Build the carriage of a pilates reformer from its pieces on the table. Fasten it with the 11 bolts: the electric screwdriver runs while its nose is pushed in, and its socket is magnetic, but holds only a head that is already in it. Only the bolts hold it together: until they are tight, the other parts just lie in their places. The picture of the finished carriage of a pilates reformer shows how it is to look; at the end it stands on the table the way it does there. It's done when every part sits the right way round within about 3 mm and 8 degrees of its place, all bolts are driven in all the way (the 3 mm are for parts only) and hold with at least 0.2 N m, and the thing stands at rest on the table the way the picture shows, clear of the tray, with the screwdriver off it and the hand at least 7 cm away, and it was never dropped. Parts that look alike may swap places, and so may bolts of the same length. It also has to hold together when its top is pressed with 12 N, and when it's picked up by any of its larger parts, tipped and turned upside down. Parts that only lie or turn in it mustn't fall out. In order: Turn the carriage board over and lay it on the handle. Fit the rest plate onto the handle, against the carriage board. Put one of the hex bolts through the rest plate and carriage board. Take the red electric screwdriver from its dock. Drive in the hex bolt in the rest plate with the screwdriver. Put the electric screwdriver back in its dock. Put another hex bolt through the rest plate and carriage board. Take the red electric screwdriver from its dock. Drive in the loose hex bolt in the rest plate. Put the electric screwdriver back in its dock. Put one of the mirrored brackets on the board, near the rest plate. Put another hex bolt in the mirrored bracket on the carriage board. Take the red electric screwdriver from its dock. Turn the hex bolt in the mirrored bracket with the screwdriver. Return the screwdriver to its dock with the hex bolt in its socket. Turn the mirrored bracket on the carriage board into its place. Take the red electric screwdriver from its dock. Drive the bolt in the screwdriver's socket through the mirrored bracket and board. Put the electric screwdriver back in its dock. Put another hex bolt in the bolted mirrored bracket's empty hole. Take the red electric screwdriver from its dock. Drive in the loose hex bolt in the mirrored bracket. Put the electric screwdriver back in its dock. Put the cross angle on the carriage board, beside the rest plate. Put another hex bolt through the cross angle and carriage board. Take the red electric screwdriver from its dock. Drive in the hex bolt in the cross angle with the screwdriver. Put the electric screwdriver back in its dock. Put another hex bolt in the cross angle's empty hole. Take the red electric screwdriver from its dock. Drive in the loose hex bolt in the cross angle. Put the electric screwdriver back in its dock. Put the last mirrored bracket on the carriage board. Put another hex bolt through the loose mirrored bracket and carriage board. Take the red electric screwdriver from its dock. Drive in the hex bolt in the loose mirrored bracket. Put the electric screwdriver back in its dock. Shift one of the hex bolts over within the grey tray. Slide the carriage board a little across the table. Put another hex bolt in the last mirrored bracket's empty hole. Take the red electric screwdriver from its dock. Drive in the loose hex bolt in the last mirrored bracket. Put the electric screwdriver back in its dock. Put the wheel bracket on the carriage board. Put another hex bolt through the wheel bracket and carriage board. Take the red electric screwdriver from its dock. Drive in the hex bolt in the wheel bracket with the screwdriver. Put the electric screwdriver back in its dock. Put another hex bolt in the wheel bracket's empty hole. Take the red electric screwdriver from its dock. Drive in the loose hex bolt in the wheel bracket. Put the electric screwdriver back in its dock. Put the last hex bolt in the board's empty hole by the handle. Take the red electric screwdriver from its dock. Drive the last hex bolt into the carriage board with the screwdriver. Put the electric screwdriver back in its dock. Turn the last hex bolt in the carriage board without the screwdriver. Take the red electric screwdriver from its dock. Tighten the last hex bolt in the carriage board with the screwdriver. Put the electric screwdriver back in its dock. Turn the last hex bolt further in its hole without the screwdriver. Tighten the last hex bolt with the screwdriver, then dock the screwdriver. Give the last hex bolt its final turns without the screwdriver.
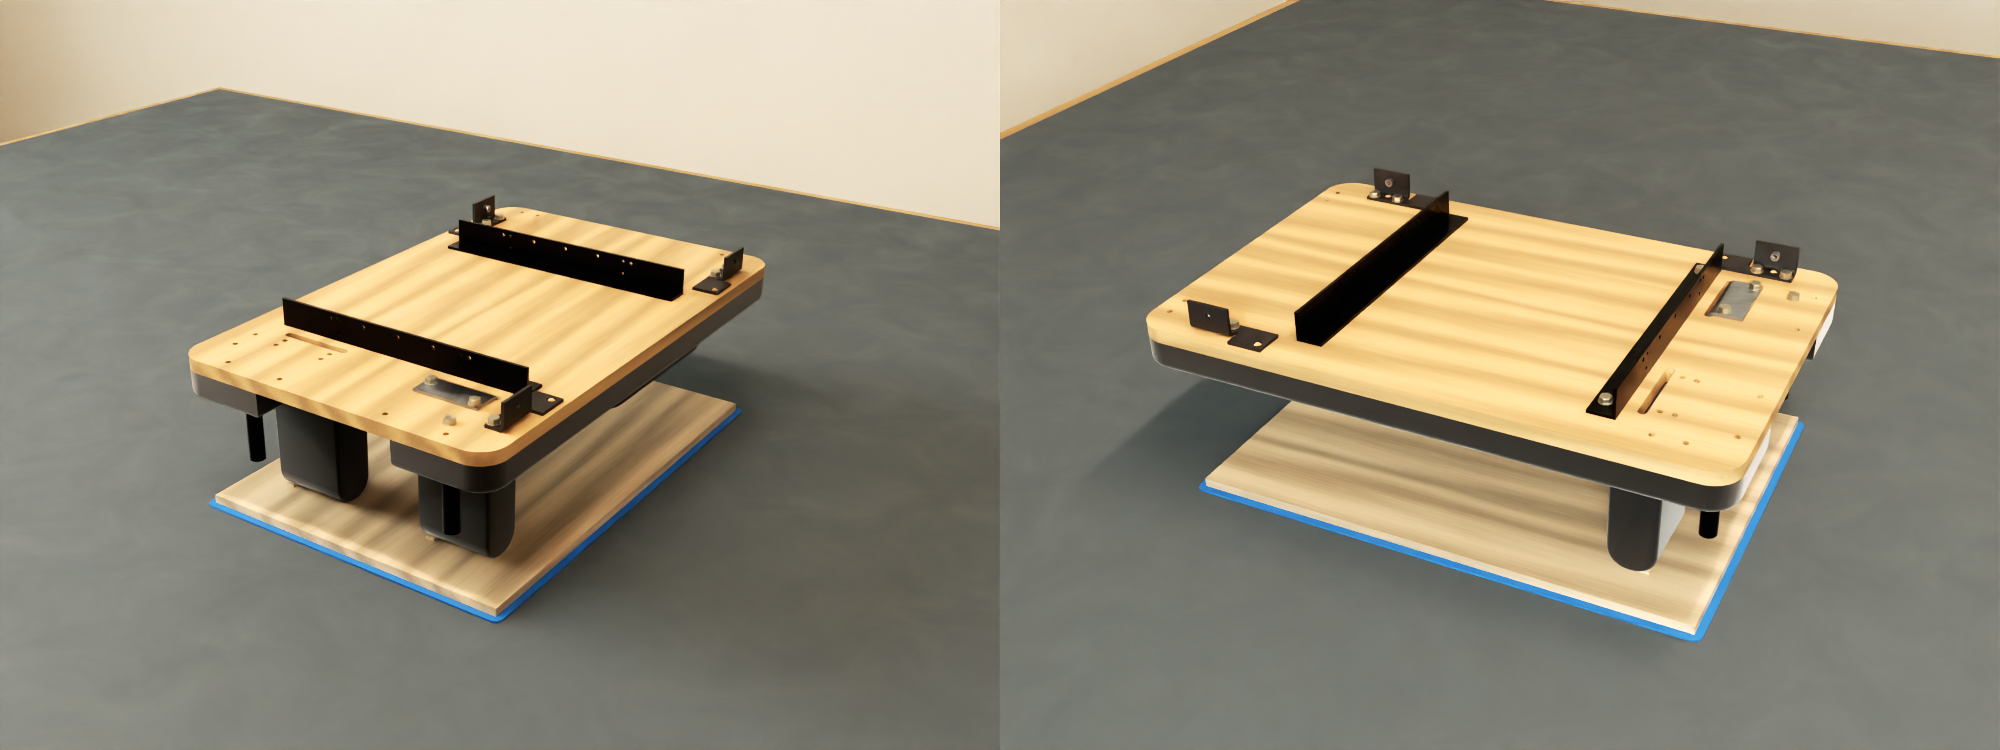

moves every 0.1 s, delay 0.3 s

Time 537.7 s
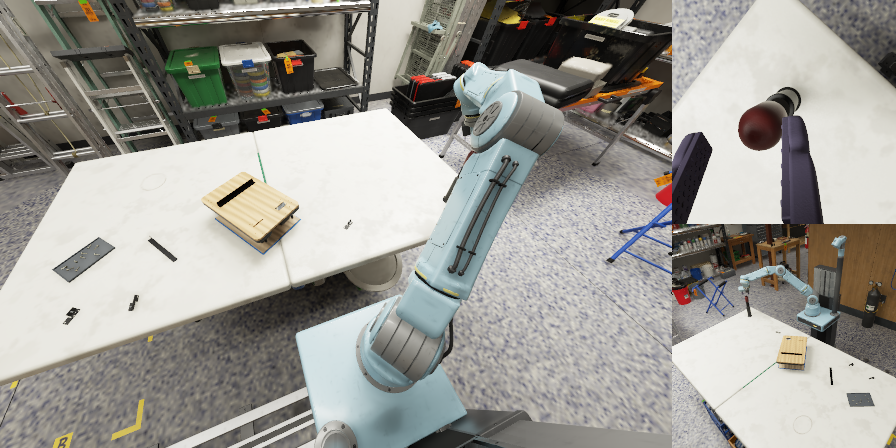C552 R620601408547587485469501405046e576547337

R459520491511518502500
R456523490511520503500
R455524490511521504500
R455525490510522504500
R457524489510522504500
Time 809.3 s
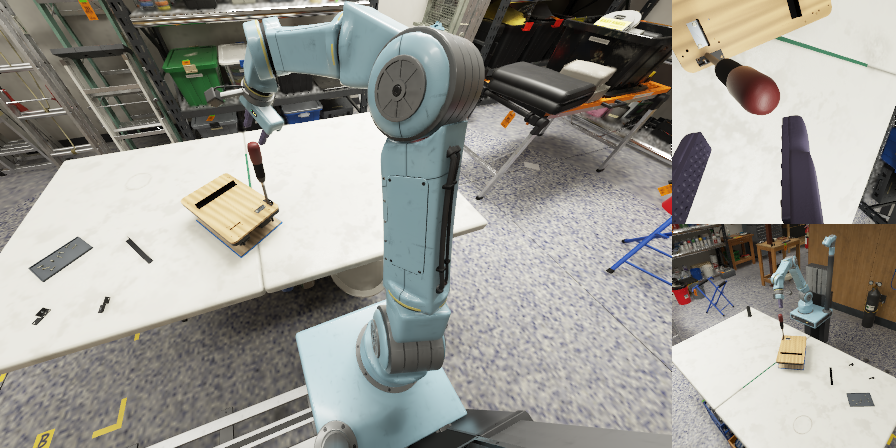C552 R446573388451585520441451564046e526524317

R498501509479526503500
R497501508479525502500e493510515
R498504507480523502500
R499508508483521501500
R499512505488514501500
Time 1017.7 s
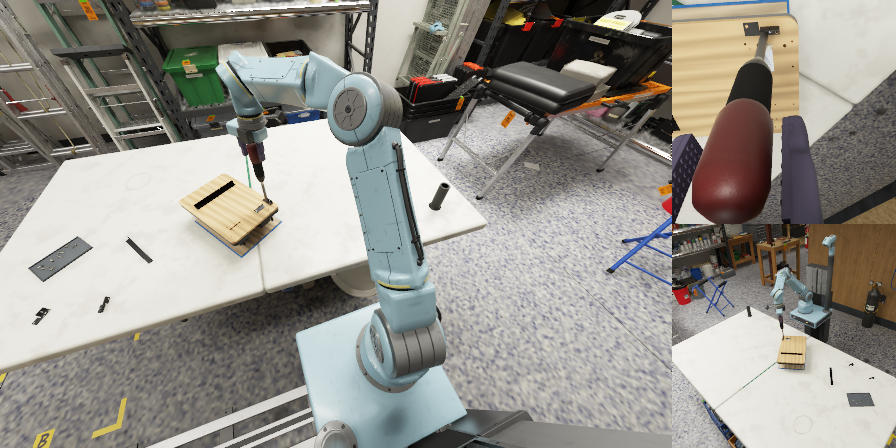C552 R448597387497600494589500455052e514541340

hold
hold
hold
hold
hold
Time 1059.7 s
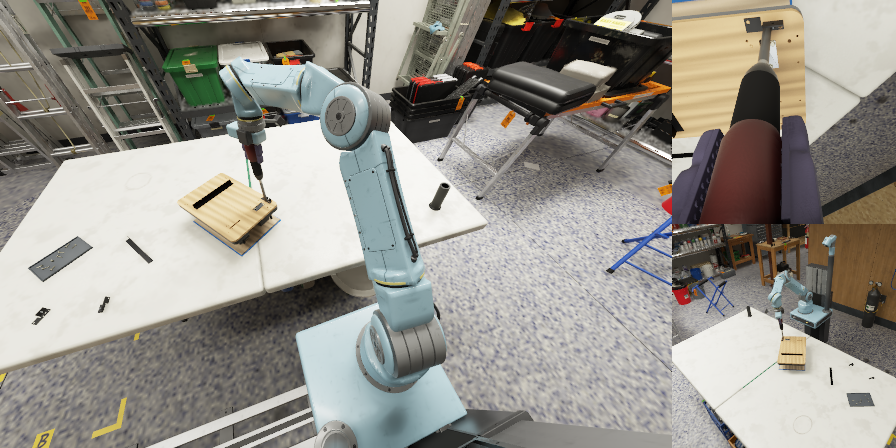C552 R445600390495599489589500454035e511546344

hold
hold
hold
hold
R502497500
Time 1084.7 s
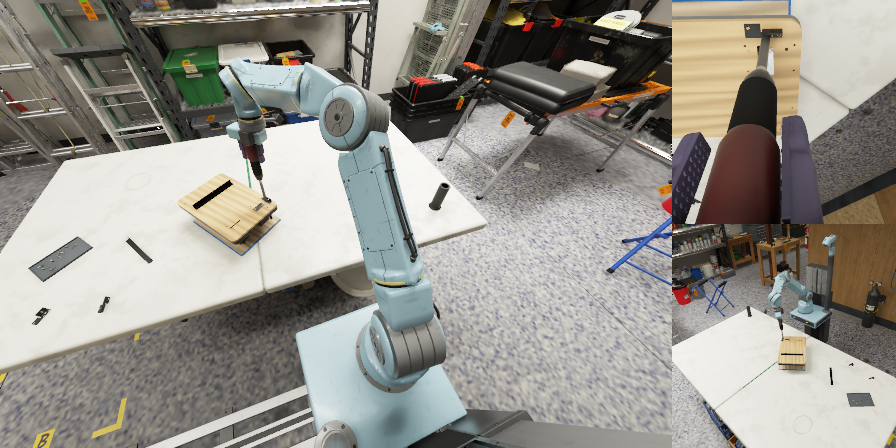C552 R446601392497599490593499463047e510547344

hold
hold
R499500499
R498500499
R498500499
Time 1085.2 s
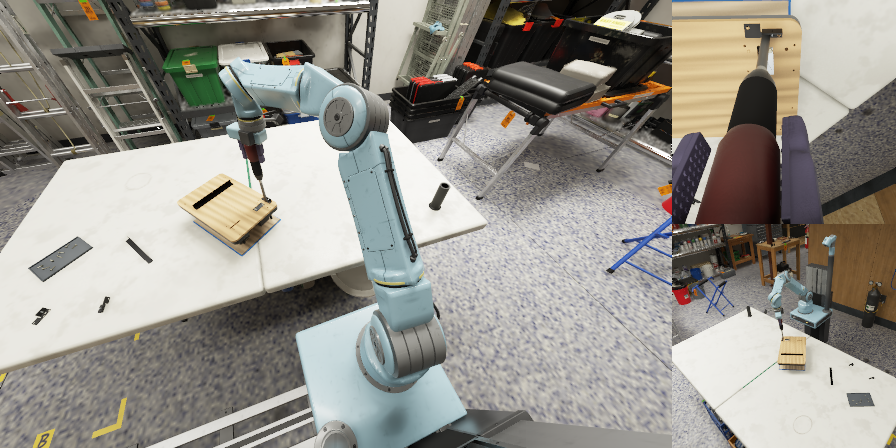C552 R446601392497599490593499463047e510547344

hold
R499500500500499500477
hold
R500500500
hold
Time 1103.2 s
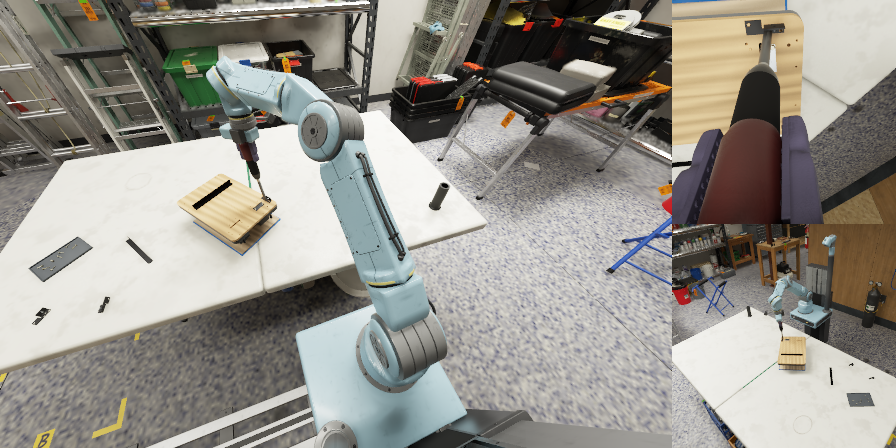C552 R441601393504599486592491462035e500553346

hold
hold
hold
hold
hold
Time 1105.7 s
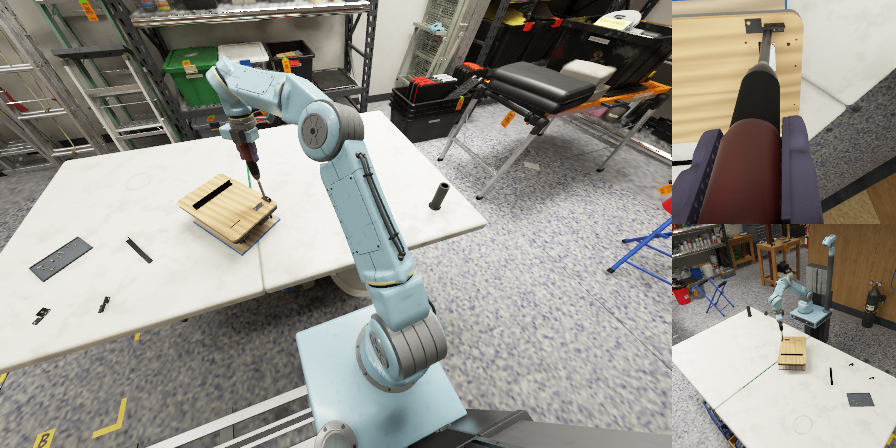C552 R441601393504599486593491463035e500553346

hold
hold
hold
hold
hold
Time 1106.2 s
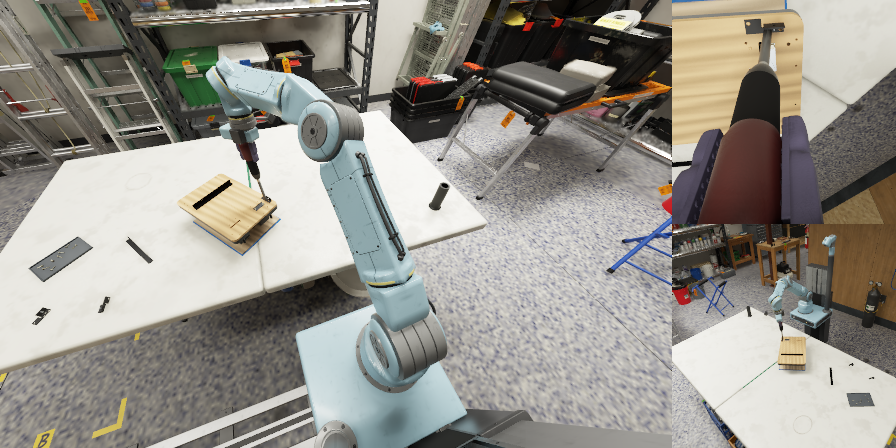C552 R441601393504599486592491462035e499553346

hold
hold
hold
hold
hold
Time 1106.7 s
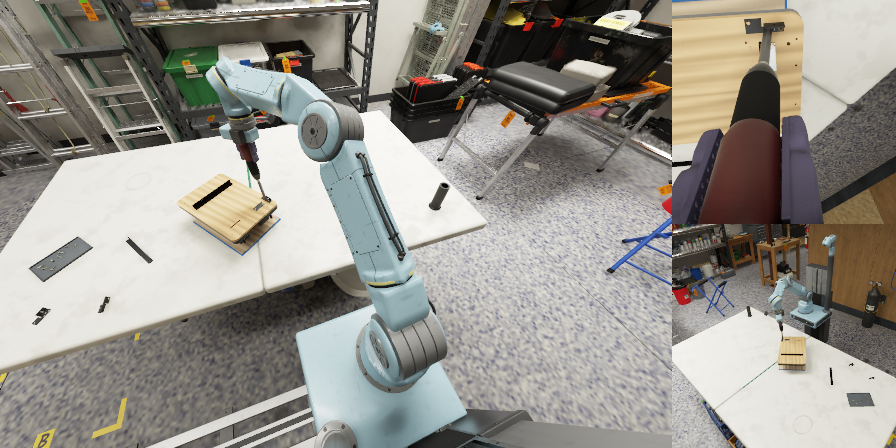C552 R441601393504599486592491462035e500553346

hold
hold
hold
hold
hold
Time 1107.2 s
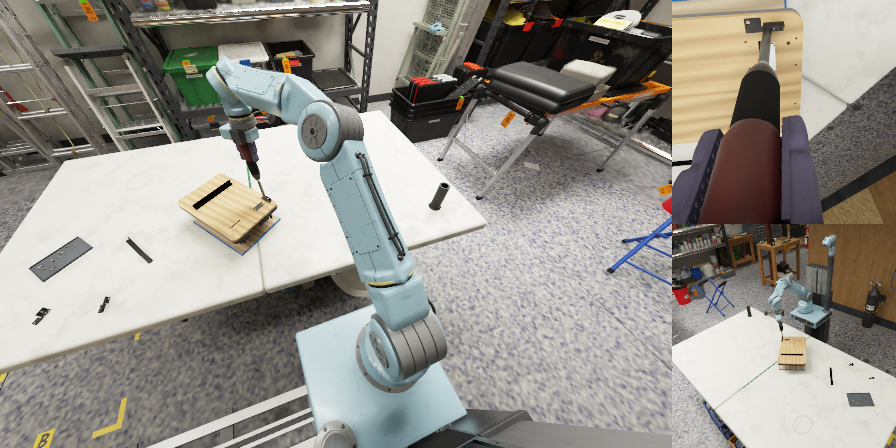C552 R441601393504599486592491462034e499553346

hold
hold
hold
hold
hold
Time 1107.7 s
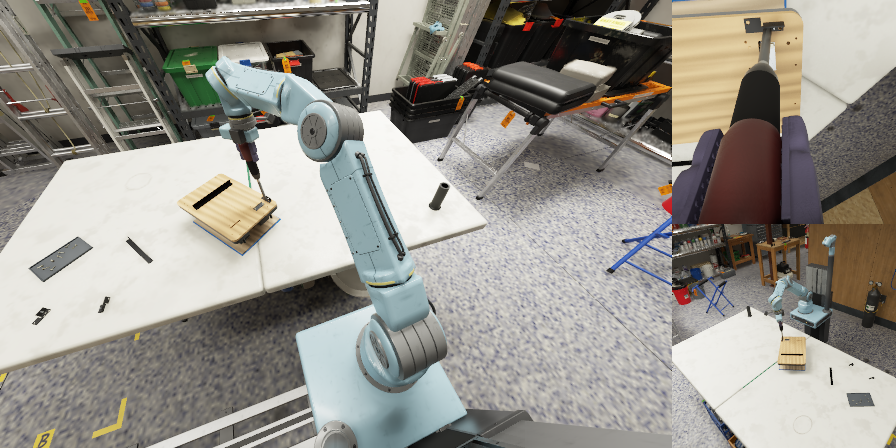C552 R441601393504599486592490462034e499553346

hold
hold
hold
hold
hold
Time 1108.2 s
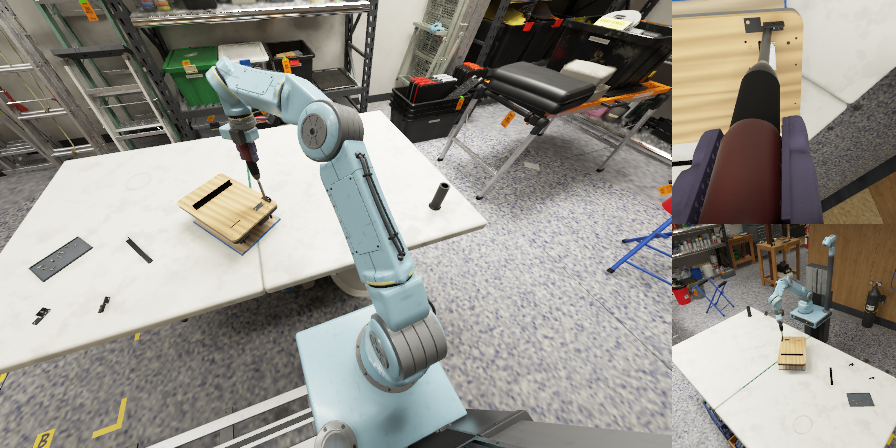C552 R441601393504599486592490462034e499553346

hold
hold
hold
hold
hold
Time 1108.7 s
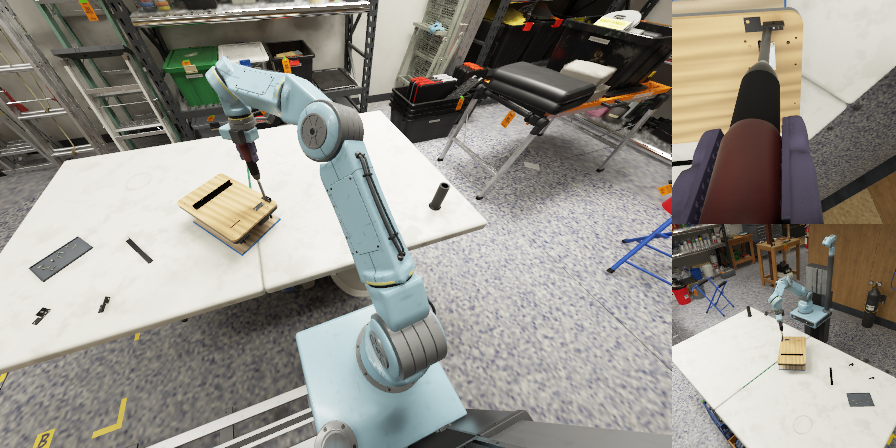C552 R441601393504599486592490462034e499553346

hold
hold
hold
hold
hold
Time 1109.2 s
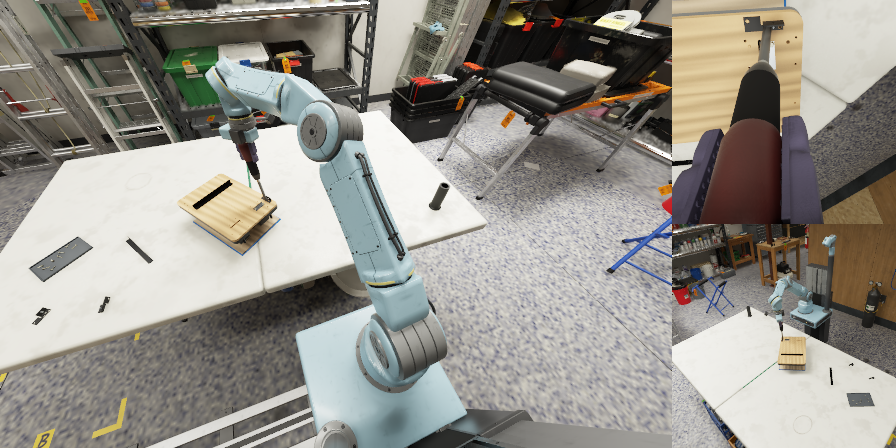C552 R441601393504599485592490462034e499553346

hold
hold
hold
hold
hold
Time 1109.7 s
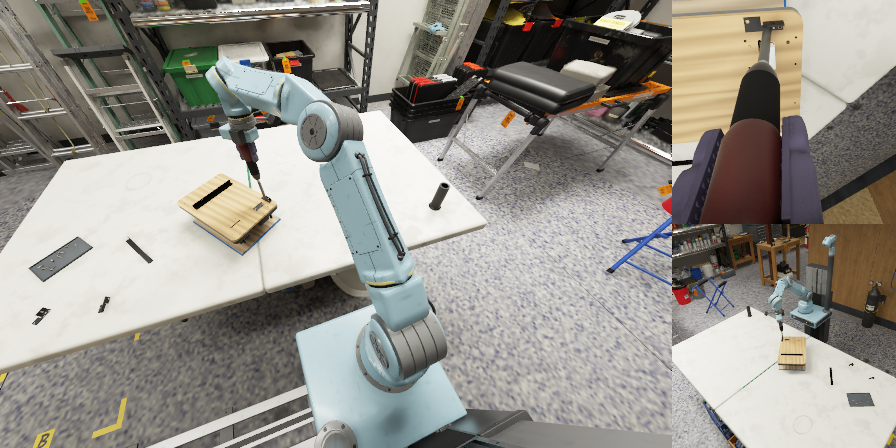C552 R441601393504599486592490462034e499553346

hold
hold
hold
hold
hold
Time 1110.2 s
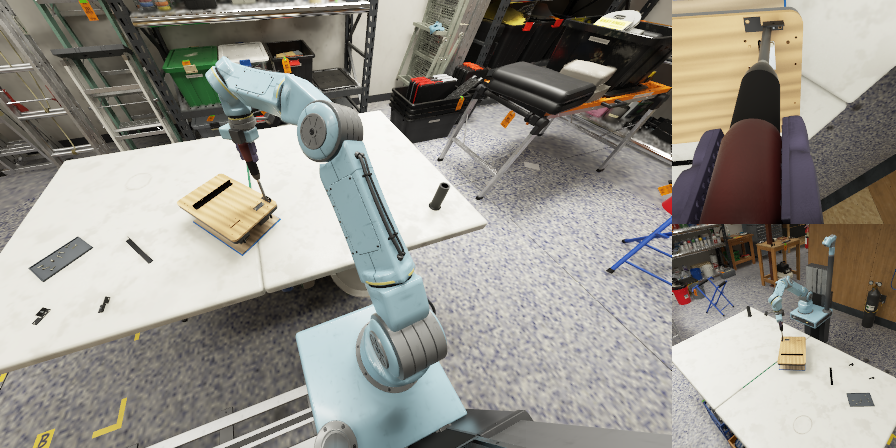C552 R441601393505599486592490462034e499553346

hold
hold
hold
hold
hold
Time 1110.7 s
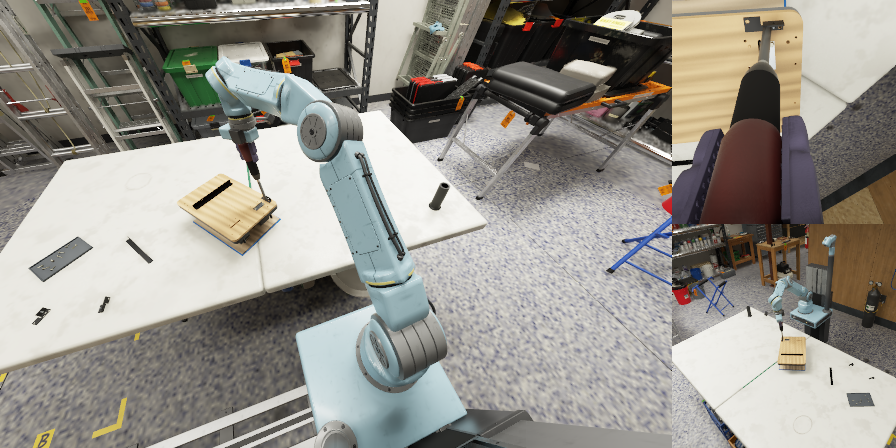C552 R441601393505599485592490462034e499553346

hold
hold
hold
hold
hold
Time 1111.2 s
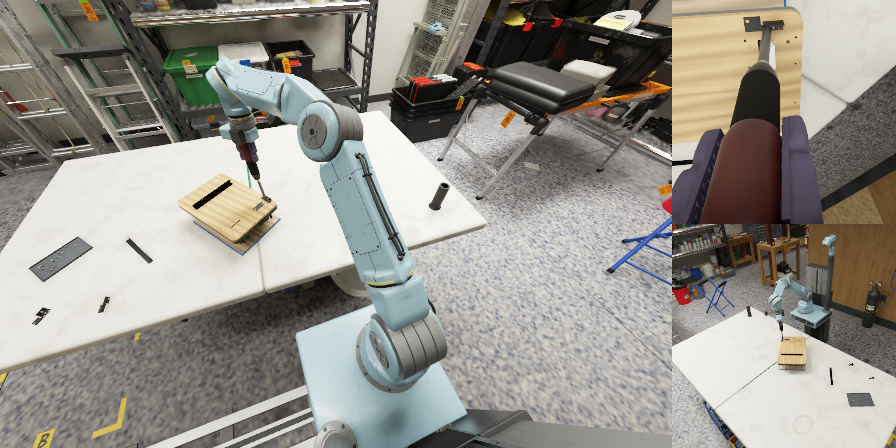C552 R441601393504599485592490462034e499553346

hold
hold
hold
hold
hold
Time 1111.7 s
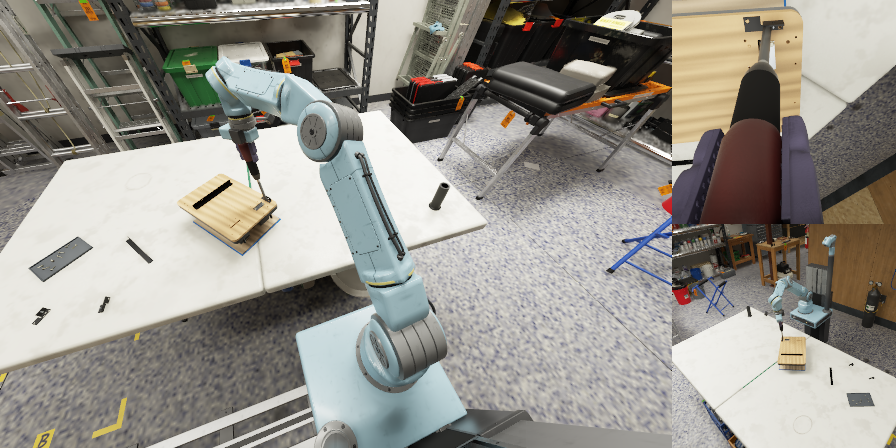C552 R441601393504599485592490462034e499553346

hold
hold
hold
hold
hold
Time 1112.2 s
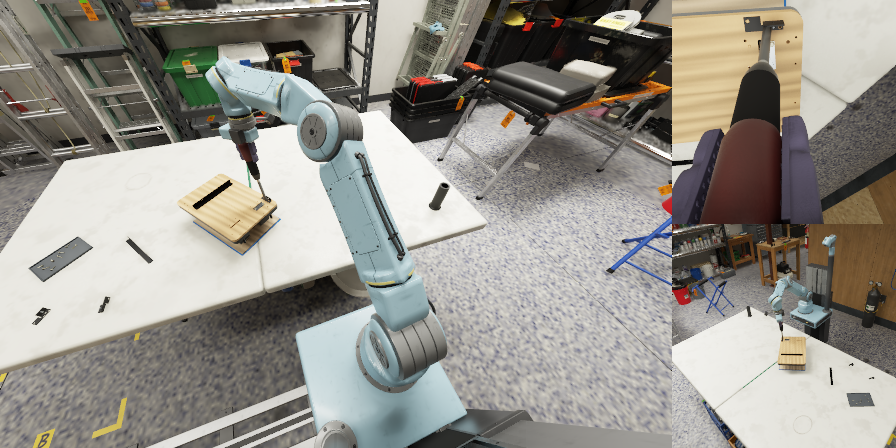C552 R441601393504599485592490462034e499553346

hold
hold
hold
hold
hold
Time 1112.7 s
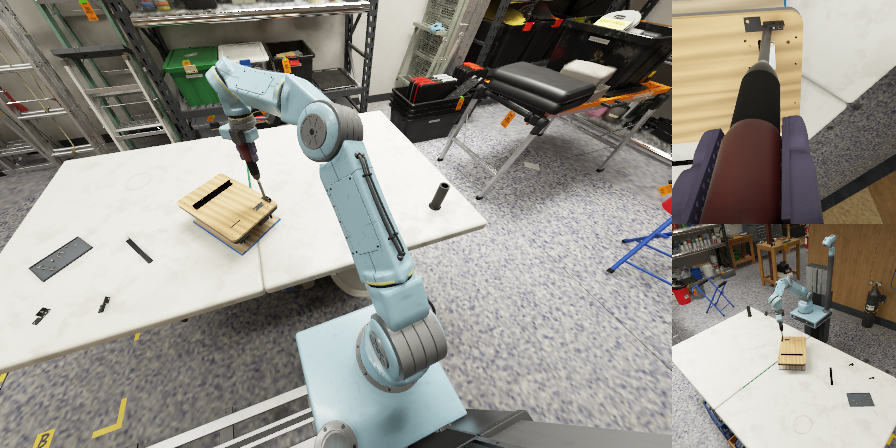C552 R441601393505599486592490462034e499553346

hold
hold
hold
hold
hold
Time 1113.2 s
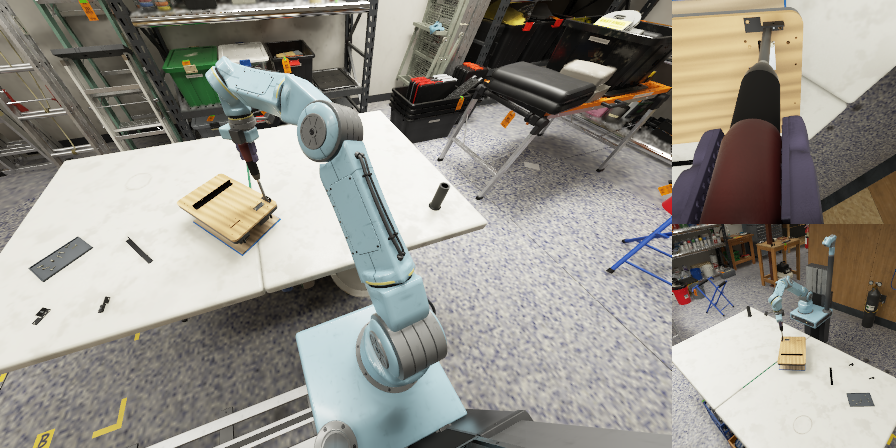C552 R441601393505599486592490462034e499553346

hold
hold
hold
hold
hold
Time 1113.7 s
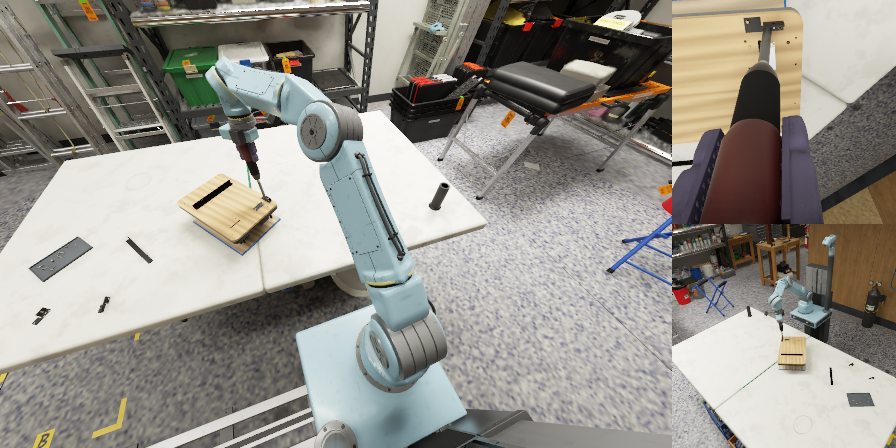C552 R441601393505599486592490462034e499553346

hold
hold
hold
hold
hold
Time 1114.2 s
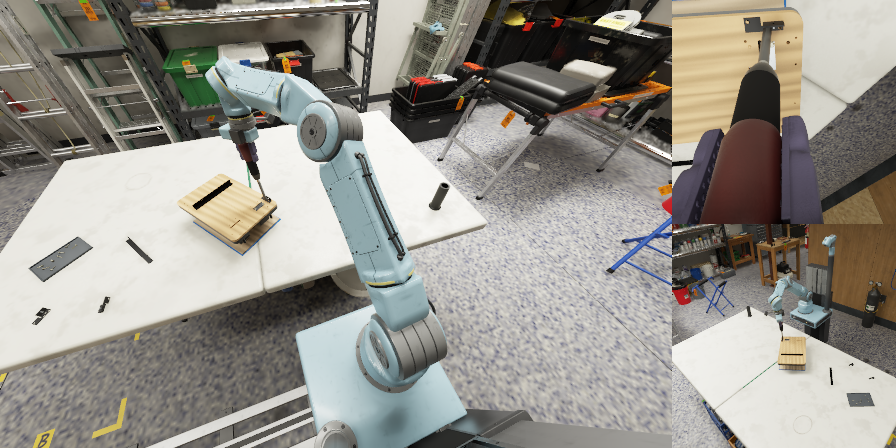C552 R441601393504599486592490462034e499553346

hold
hold
hold
hold
hold
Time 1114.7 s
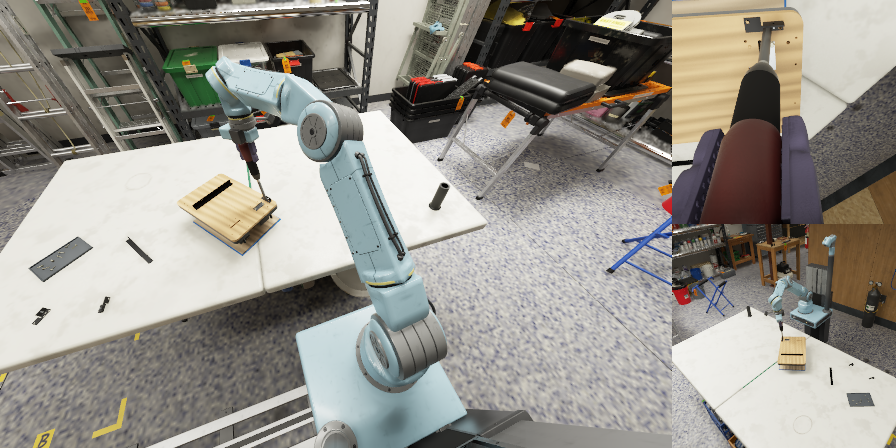C552 R441601393504599486592490462034e499553346

hold
hold
hold
hold
hold
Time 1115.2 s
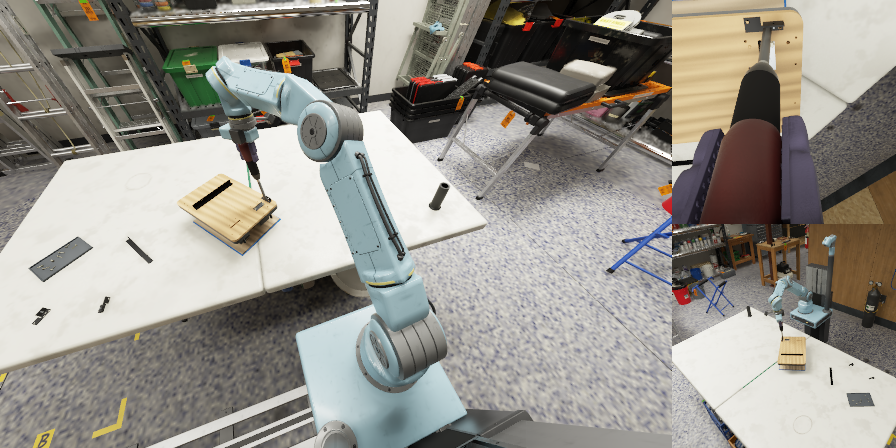C552 R441601393504599486592490462034e499553346

hold
hold
hold
hold
R499504501
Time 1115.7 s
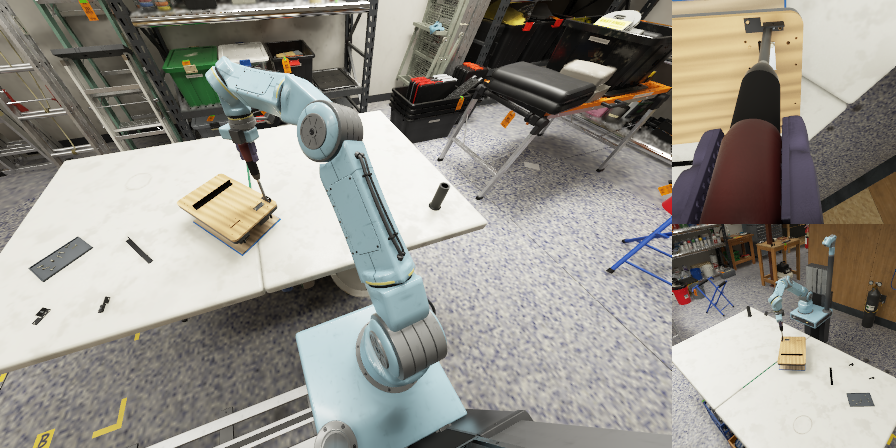C552 R441601393505599486592490462034e499553346

hold
hold
hold
hold
hold
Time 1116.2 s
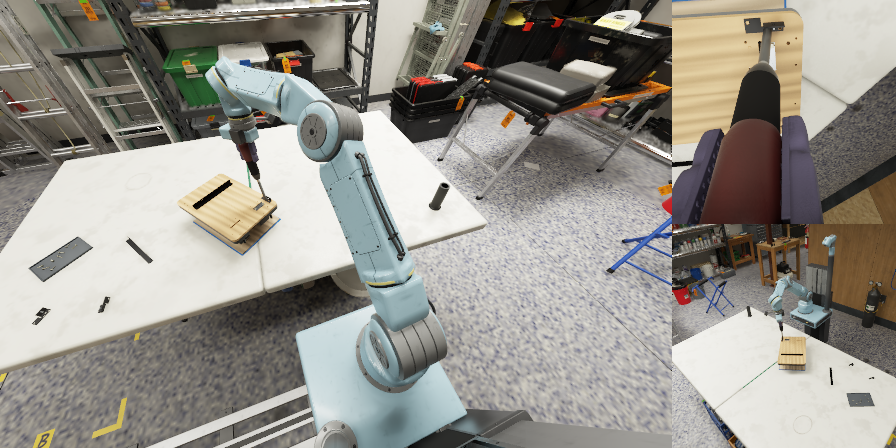C552 R441601393505599486592490462034e499553346

hold
hold
hold
hold
hold
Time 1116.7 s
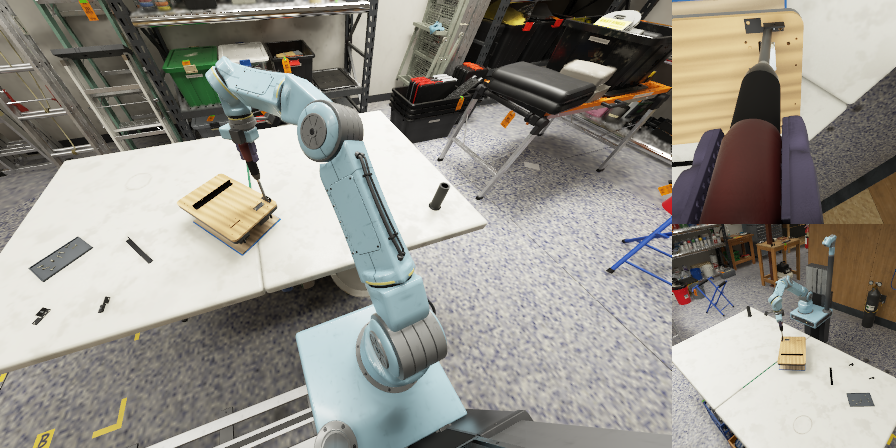C552 R441601393505599486592490462034e499553346

hold
hold
hold
hold
hold
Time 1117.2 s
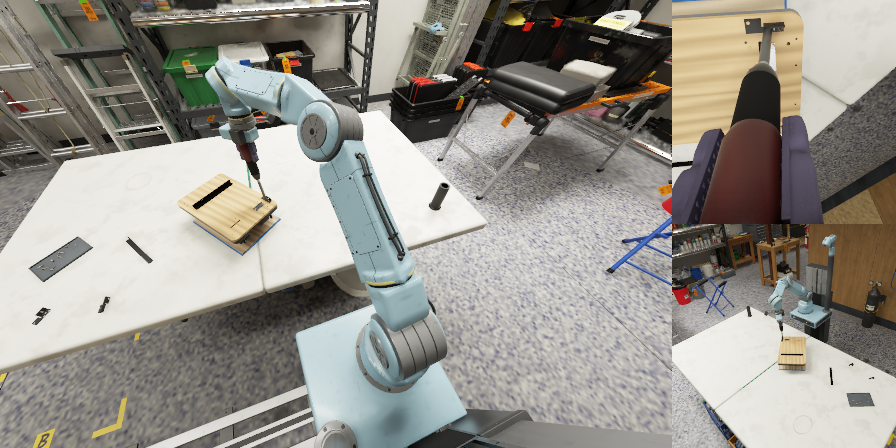C552 R441601393505599486592490462034e499553346

hold
hold
hold
hold
hold
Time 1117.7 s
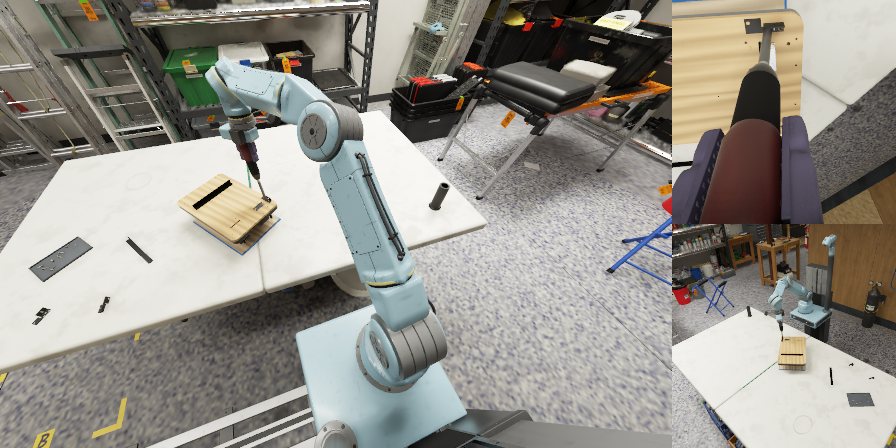C552 R441601393505599486592490462034e499553346

hold
hold
hold
hold
hold
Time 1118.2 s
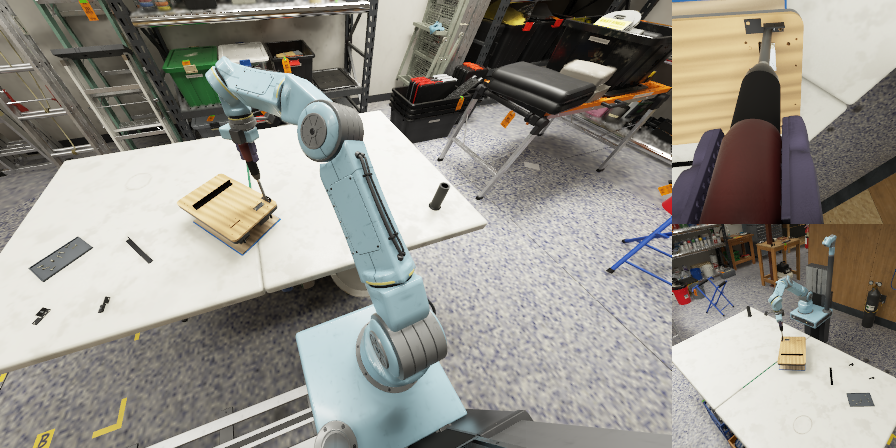C552 R441601393505599486592490462034e499553346

hold
hold
R500505500500500500500
R500504500501500500500
R500503500501500500500
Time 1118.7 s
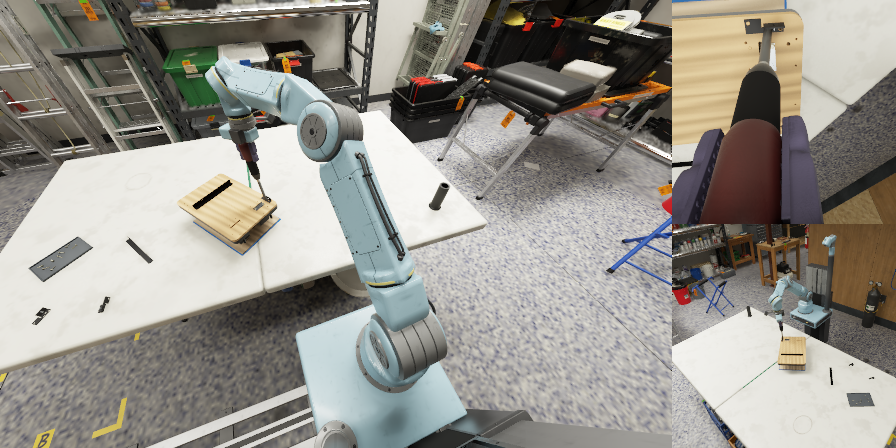C552 R441601393505599486592490462034e499553346

R500503500
R501503500501500501500
hold
R500503500
hold
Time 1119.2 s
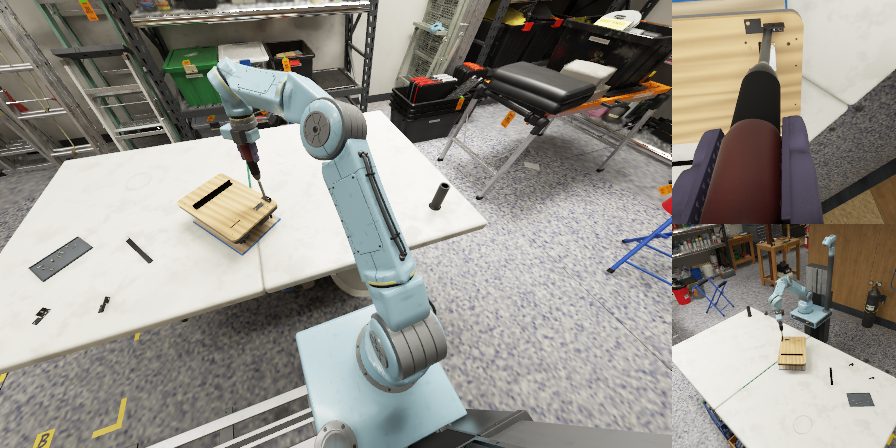C552 R442601393503599487592492462034e501552346

hold
hold
hold
hold
hold
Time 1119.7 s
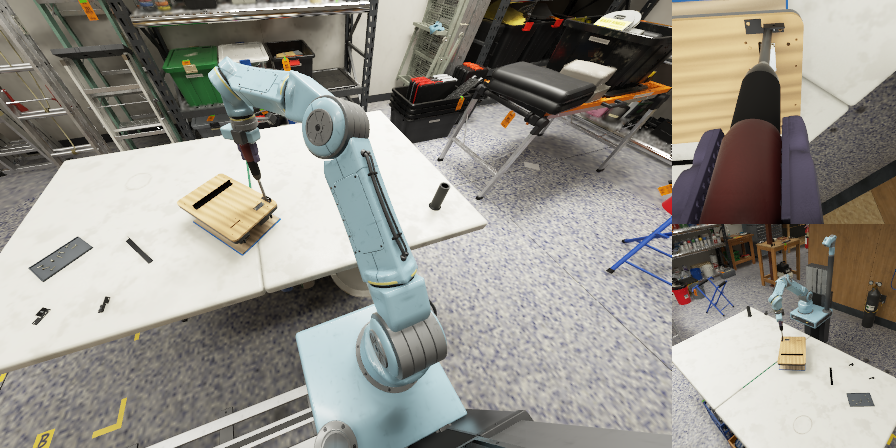C552 R442601393503599487592493462034e502551345

hold
hold
hold
hold
hold
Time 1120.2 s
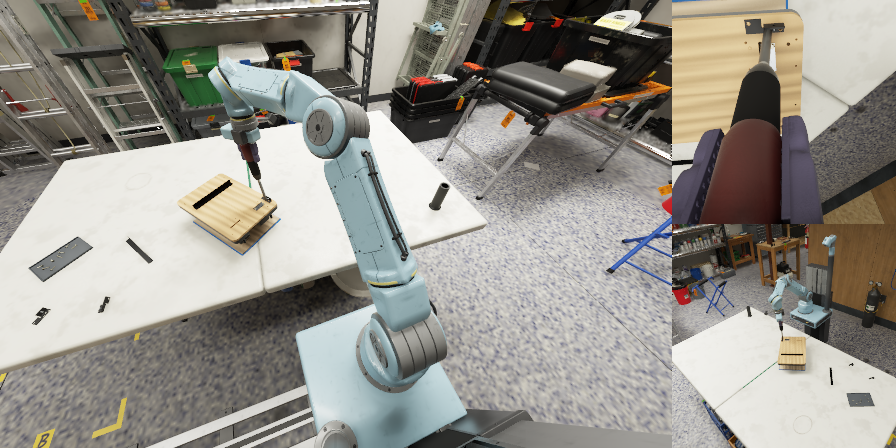C552 R442601393503599487592493462034e502551345

hold
hold
hold
hold
hold
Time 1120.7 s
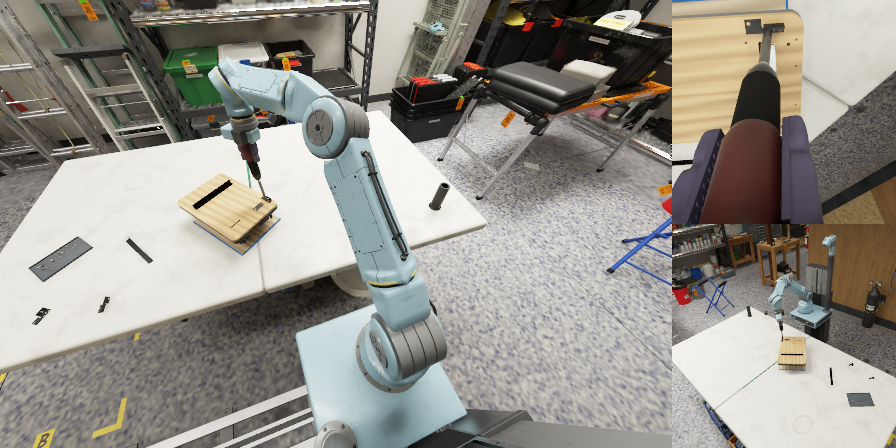C552 R442601393503599487592493462034e502551345

hold
hold
hold
hold
hold
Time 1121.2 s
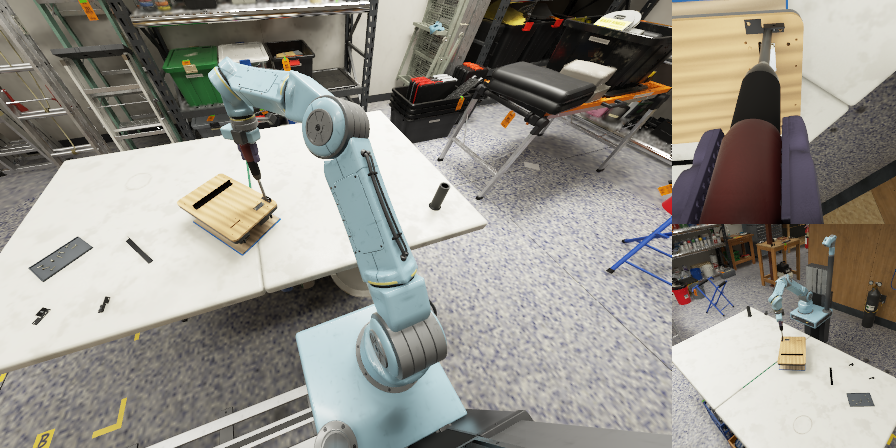C552 R442601393503599487592493462034e502551345

hold
hold
hold
hold
hold
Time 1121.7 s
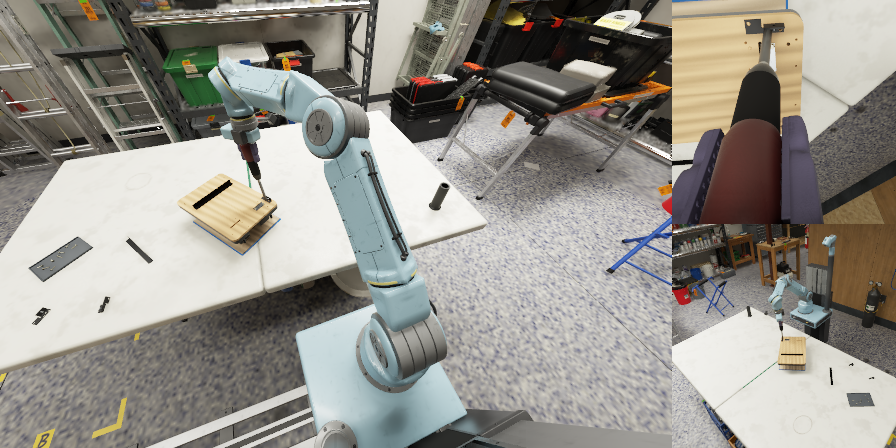C552 R442601393503599487592493462034e502551346

hold
hold
hold
hold
hold
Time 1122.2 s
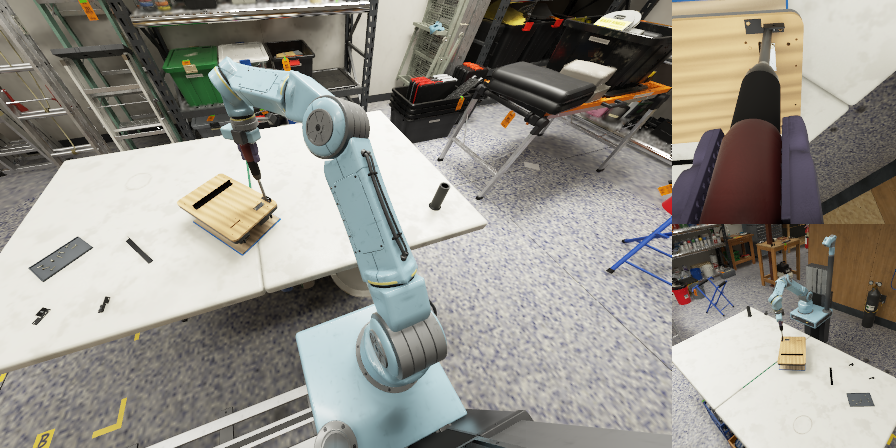C552 R442601393503599487592493462034e502551346

hold
hold
hold
hold
hold
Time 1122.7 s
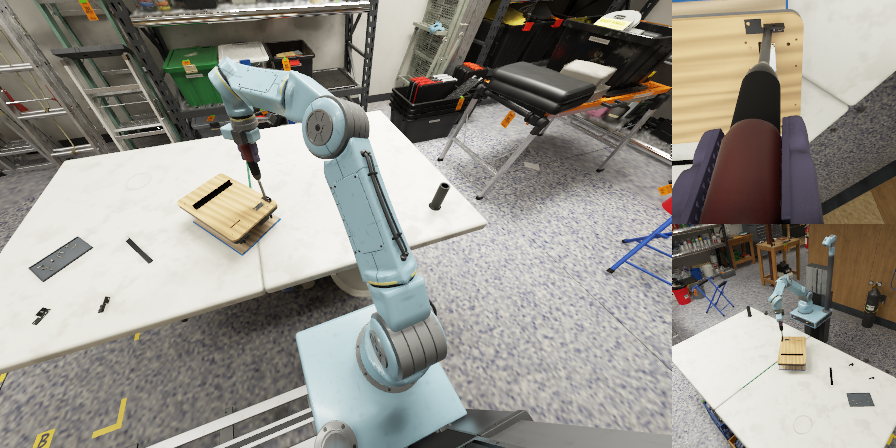C552 R442601393503599487592493462034e502551345

hold
hold
hold
hold
hold
